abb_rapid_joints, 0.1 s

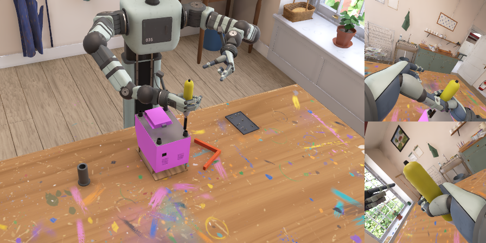R joints 107 26 39 76 -41 1 25, 658 -14 339, 2 100 3, 100 -2 0, 0, tips 11 43 99, 18 41 104, 3 37 103, -9 38 100. L joints 86 39 122 94 46 17 -9, 633 45 424, 23 -91 -34, -97 -24 0, 61, tips 12 11 103, 13 -89 104, 6 -37 62, -9 -34 56. Torso joints 713. Base. Camera 1753 -579 1218, -71 32 -63, 37 93 7
T_ROB_R: MoveAbsJ [106.7,25.9,38.5,76.3,-41.3,1.1,25.3], vmax, fine, tool0;
T_ROB_R: g_MoveTo 0.0;
T_ROB_R: Set_thumb [11.3,42.7,99.3];
T_ROB_R: Set_index [17.6,41.4,104.4];
T_ROB_R: Set_middle [2.8,36.9,102.6];
T_ROB_R: Set_ring [-9.3,38.3,99.8];
T_ROB_L: MoveAbsJ [85.8,39.2,122.4,94.2,45.8,16.8,-9.1], vmax, fine, tool0;
T_ROB_L: g_MoveTo 61.2;
T_ROB_L: Set_thumb [12.4,10.9,103.1];
T_ROB_L: Set_index [12.9,-89.3,103.7];
T_ROB_L: Set_middle [5.6,-36.6,61.8];
T_ROB_L: Set_ring [-8.6,-33.8,55.5];
Set_torso [712.9];
Set_base [0.0,0.0,0.0];

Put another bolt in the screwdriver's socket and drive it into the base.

T_ROB_R: MoveAbsJ [106.7,25.8,38.6,75.8,-41.2,0.9,25.5], vmax, fine, tool0;
T_ROB_R: g_MoveTo 0.4;
T_ROB_R: Set_thumb [17.7,65.2,84.7];
T_ROB_R: Set_index [15.9,21.4,93.5];
T_ROB_R: Set_middle [4.6,31.6,99.6];
T_ROB_R: Set_ring [-9.3,38.5,99.9];
T_ROB_L: MoveAbsJ [85.8,39.2,122.4,94.3,45.8,16.8,-9.1], vmax, fine, tool0;
T_ROB_L: g_MoveTo 61.4;
T_ROB_L: Set_thumb [12.2,11.0,103.3];
T_ROB_L: Set_index [13.0,-89.5,103.7];
T_ROB_L: Set_middle [5.6,-36.7,61.9];
T_ROB_L: Set_ring [-8.7,-33.4,54.9];
Set_base [0.0,0.1,0.0];
